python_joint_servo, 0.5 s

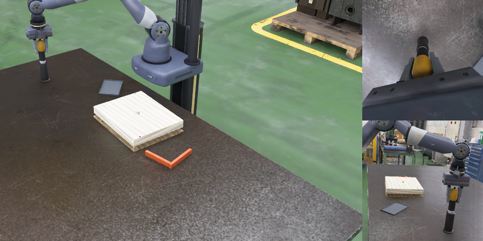R joints 22 51 50 0 79 80, 606 -220 161, 0 0 -100, -98 21 0, 36. Torso joints 430. Base. Camera 1518 1657 1062, -60 -59 -54, -73 69 5
arm.servo_j([0.383, 0.886, 0.876, -0.001, 1.376, 1.400])
arm.gripper.move(0.036)
torso.move(0.430)
base.move(0.000, 0.000, 0.000)

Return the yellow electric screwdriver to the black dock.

arm.servo_j([0.382, 0.890, 0.875, -0.005, 1.377, 1.402])
arm.gripper.move(0.062)
